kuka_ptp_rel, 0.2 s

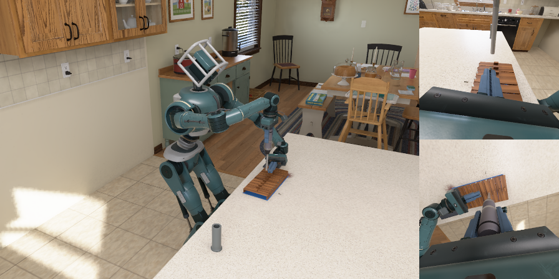R joints 103 24 -85 85 -78 101 67, 483 -82 296, -1 1 -100, -6 -100 -1, 32. L joints 52 32 -74 80 140 -41 79, 488 -29 96, 2 -97 -24, -98 2 -18, 2. Torso joints 360. Base. Camera 1035 -1652 985, -45 80 -39, 87 49 0

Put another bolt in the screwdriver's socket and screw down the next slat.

R: PTP_REL {A1 0.11, A2 -0.04, A3 0.06, A4 -0.09, A5 0.08, A6 0.12, A7 -0.02}
R: GRIP(0.1)
L: PTP_REL {A1 -1.61, A2 -3.25, A3 2.17, A4 -2.17, A5 -0.20, A6 0.12, A7 6.32}
L: GRIP(0.4)
SET_torso({t1 -1.2})
